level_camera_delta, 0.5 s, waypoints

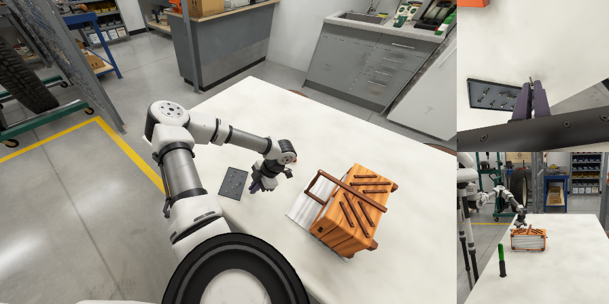R 98 629 344, -36 93 -10, 27 0 -96, 6. Base. Head 5 49. Camera 664, 0 76 65, 100 0 0

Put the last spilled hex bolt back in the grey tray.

R460489540500559500498 B500500500
